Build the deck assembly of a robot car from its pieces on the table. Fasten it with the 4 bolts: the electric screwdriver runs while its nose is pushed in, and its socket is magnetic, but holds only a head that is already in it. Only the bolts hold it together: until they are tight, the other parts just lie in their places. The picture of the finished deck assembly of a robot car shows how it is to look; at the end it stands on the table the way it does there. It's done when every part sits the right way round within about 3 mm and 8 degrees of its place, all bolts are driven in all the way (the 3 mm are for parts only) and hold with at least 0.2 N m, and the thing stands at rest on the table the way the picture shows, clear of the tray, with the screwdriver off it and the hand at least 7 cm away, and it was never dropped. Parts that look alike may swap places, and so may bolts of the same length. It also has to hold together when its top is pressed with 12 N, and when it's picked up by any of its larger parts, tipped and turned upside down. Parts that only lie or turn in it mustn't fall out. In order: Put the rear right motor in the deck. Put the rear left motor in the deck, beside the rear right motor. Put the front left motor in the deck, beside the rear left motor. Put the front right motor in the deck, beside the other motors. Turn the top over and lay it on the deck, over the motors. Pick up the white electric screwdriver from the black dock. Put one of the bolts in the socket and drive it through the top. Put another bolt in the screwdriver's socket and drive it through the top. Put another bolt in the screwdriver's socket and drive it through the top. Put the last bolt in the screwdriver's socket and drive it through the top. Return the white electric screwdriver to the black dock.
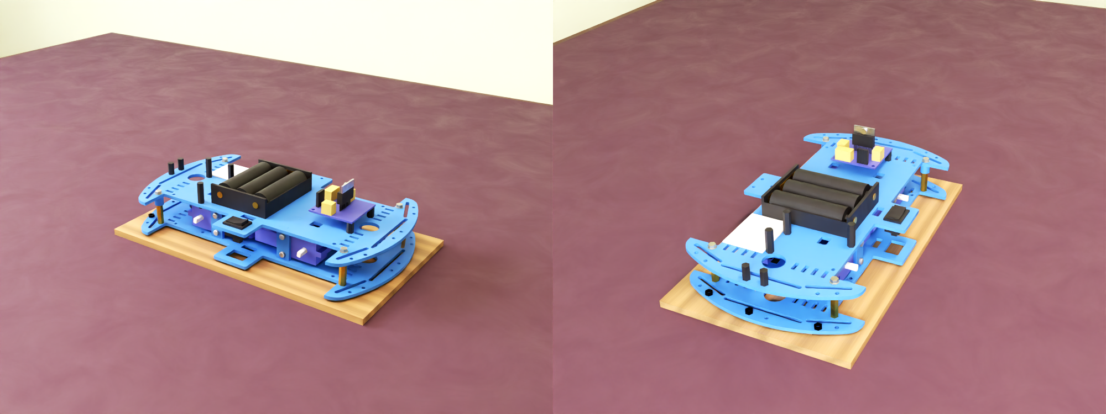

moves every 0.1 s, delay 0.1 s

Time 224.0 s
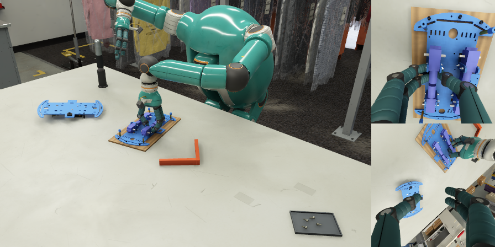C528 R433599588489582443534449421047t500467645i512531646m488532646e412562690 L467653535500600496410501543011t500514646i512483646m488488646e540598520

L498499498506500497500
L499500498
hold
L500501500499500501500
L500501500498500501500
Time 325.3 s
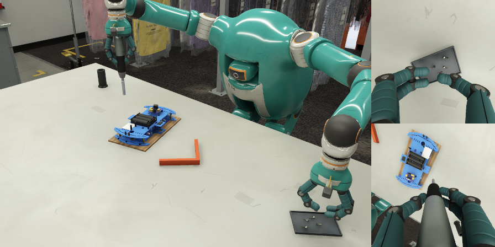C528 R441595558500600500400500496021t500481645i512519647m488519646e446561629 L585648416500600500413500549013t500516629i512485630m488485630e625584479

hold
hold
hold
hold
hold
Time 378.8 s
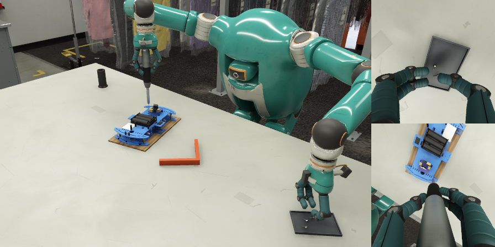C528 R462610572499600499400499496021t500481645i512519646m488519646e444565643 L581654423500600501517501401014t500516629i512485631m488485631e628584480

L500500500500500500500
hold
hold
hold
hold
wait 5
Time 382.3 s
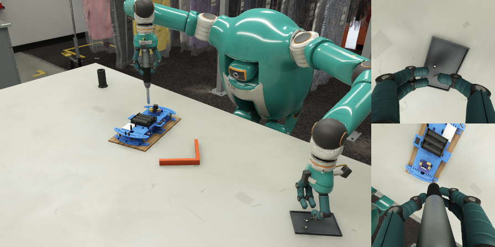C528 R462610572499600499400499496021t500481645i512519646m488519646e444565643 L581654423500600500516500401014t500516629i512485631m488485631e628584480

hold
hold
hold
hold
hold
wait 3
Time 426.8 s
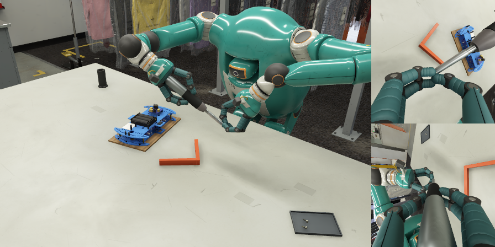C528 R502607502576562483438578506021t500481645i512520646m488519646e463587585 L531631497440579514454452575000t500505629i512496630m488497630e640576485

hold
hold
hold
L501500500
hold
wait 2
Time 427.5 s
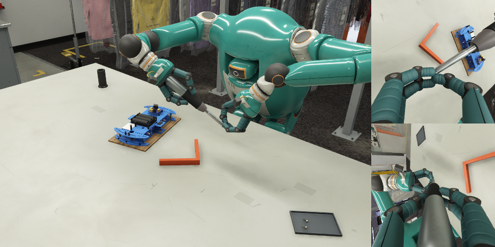C528 R502607502576563483439578514021t500481645i512520646m488519646e463587585 L531631497440579514454452575000t500505629i512496630m488497630e640576485

hold
hold
R500499500
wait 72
Ri500476489
hold
hold
hold
hold
hold
hold
hold
hold
hold
hold
hold
hold
hold
hold
hold
hold
hold
hold
hold
hold
hold
hold
hold
hold
hold
hold
hold
hold
hold
hold
hold
hold
hold
hold
hold
hold
hold
hold
hold
L500500500t500499499i500501499m500501499
Lt500499500i500501500m500501500
Lt500501500i500499500m500499500
Lt500503500i500497500m500497500
R498497501 L502502500t500504500i500496500m500496500
R493493502 L507507499t500507500i500493500m500492500
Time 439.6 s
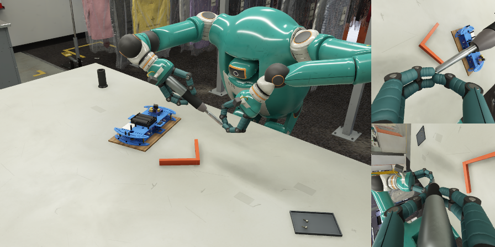C528 R502606502576563483439578514021t500481645i512520646m488519646e463587585 L531632497440579514454452575000t500508629i512494630m488495630e641576485

R487490504501500502500 L513511493501497498500t500508500i500491500m500490500
R481490506501500506500 L519512483505491495500i500493500
R477492507502500510500 L522512473510484491500
R476495507503500514500 L522510467512479489500
R477499507504500517500 L519508465512478488500
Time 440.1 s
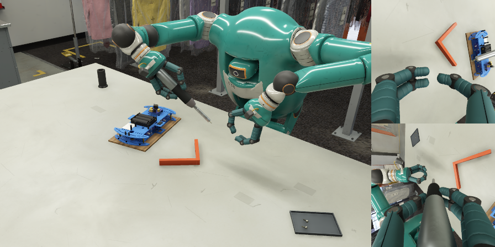C528 R493603505569571484431570516021t500481645i512520646m488519646e462582586 L540637488446583512438450560013t500516629i512485630m488485630e645575487

R477500508504500518500 L516507469510480489500t500500501
R476500508504500518500 L514506473508482491500
R476500509504500518500e501480503 L515507472508481491500
R477500509504500518500 L516507470508479490500
R478500508504500518500 L516507470507479490500
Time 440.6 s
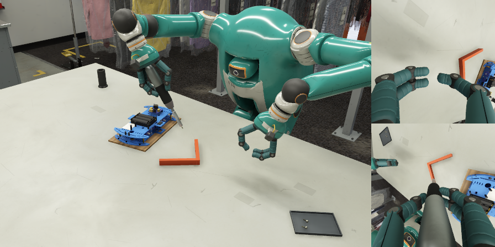C528 R480603509541591490412542520021t500481645i512520646m488519646e462572587 L549641471458590510413457523014t500516630i512485630m488485630e645574487

R477503507505500518500 L515508472507480490500
R478498507504500518500 L514506472506481491500
R478500508504500518500 L514506473505480492500
R479504508504500517500 L515507472504479491500
R483509506504500514500 L516507471504478491500
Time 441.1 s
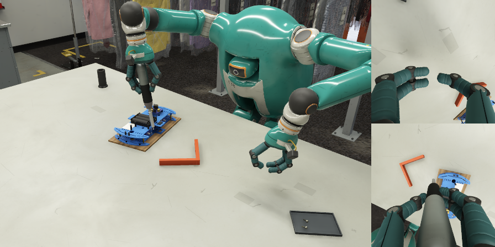C528 R467605514509600497403509522021t500481645i512520646m488518646e463565588 L558645456470595507406472483014t500516630i512485630m488485630e641576485

R491512503502500508500 L514507473503479492500
R498512501 L514507473503480492500
R500507500 L515507471502479491500
L515508470502478491500
L515508472501478492500
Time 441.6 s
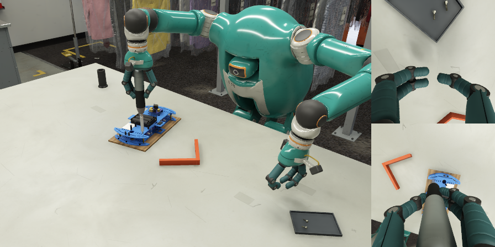C528 R463610515499600500402499522021t500481645i512520646m488518646e462566588 L567650439485599504419490442014t500516630i512485630m488485630e634580482

L516508472500478492500
L517508468500476491500
L516507468499476492500
L512506475499481494500
L508503484499488496500
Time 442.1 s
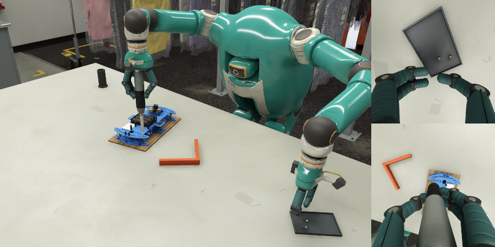C528 R463610515499600500402499522021t500481645i512520646m488518646e462566588 L576654423498600502449500414014t500516630i512485630m488485630e624584480

L504501493
L501500498499499499500
L500500500
hold
hold
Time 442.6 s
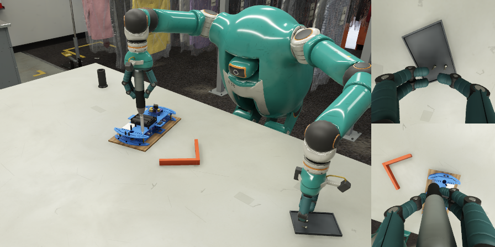C528 R463610515499600500402499522021t500481645i512520646m488518646e462566588 L577654421500600501453501412014t500516630i512485630m488485630e622585479

hold
hold
hold
hold
hold
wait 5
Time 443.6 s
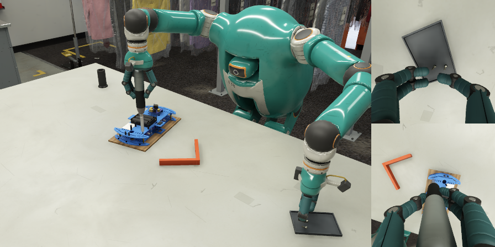C528 R463610515499600500402499522021t500481645i512520646m488518646e462566588 L577654421500600501453501412014t500516630i512485630m488485630e622585479

hold
hold
hold
hold
hold
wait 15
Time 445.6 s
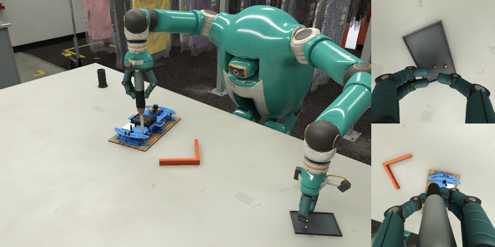C528 R463610515499600500402499522021t500481645i512520646m488518646e462566588 L577654421500600501453501412014t500516630i512485630m488485630e622585479

hold
hold
hold
hold
Rm500481492
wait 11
R500501501
R500502501
R500502500
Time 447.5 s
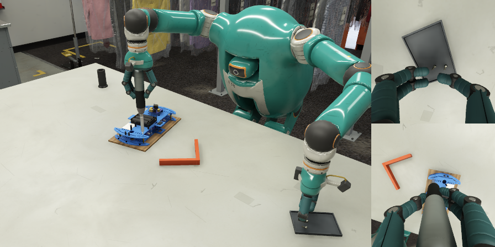C528 R463611515499600500402499522021t500481645i512520646m488518646e462566588 L577654421500600501453501412014t500516630i512485630m488485630e622585479

R500501500
R500501500
R500501500
R500501500
R501501500
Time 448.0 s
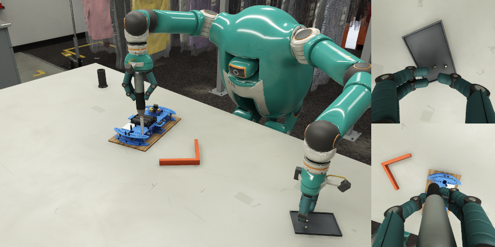C528 R463612515499600500402499522021t500481645i512520646m488518646e462567588 L577654421500600501453501412014t500516630i512485630m488485630e622585479

hold
hold
hold
hold
hold
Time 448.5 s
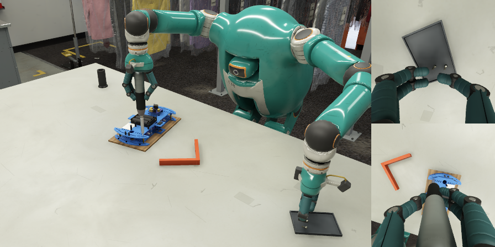C528 R463612515499600500402499522021t500481645i512520646m488518646e462567588 L577654421500600501453501412014t500516630i512485630m488485630e622585479

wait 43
R500500500
R500499500
R500497500
R500496500
hold
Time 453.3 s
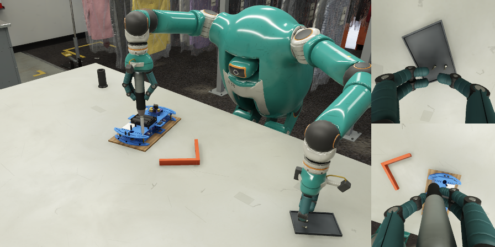C528 R463612515499600500402499522021t500481645i512519646m488518646e462567588 L577654421500600501453501412014t500516630i512485630m488485630e622585479

hold
hold
hold
hold
hold
hold
hold
hold
hold
hold
hold
hold
hold
hold
hold
hold
hold
hold
hold
hold
hold
hold
hold
Rm500481493
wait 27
R501500500
R501501500
R500501500
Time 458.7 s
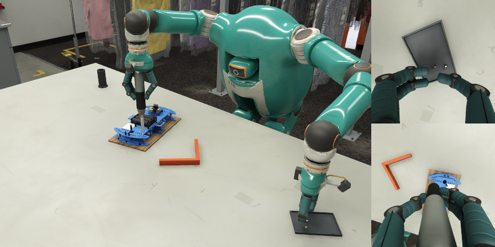C528 R463612515499600500402499522021t500481645i512519646m488518646e462567588 L577654421500600501453501412014t500516630i512485630m488485630e622585479

R500501500
hold
hold
hold
hold
Rm500481492
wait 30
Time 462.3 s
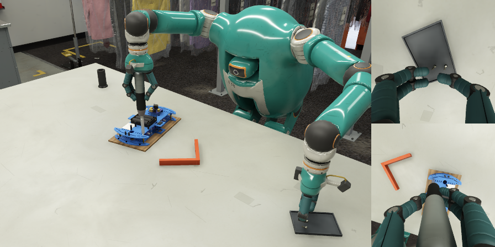C528 R463612515499600500402499522021t500481645i512519646m488518646e462567588 L577654421500600501453501412014t500516630i512485630m488485630e622585479

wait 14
R500500501
R500503501
R500505500
R500506500
R500507500
R500507500
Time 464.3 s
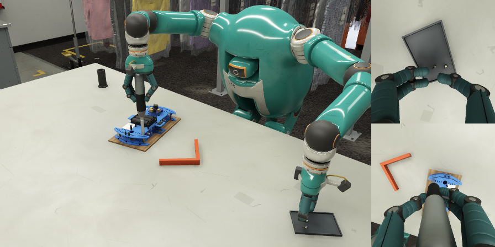C528 R463614515499600500402499522021t500481645i512520646m488518646e461568589 L577654421500600501453501412014t500516630i512485630m488485630e622585479

R500506500
R500506500
hold
R500506500
R500507500
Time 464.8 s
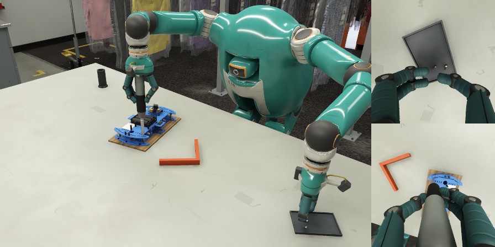C528 R463614515499600499402499522021t500481645i512519646m488518646e461569589 L577654421500600501453501412014t500516630i512485630m488485630e622585479

hold
hold
hold
hold
hold
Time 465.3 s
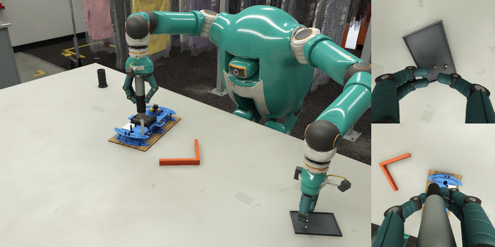C528 R463615515499600499402499522021t500481645i512519646m488518646e461569589 L577654421500600501453501412014t500516630i512485630m488485630e622585479

hold
Re500529495
R500506500
R499510500
R500511500t500527487i500478492m500480492
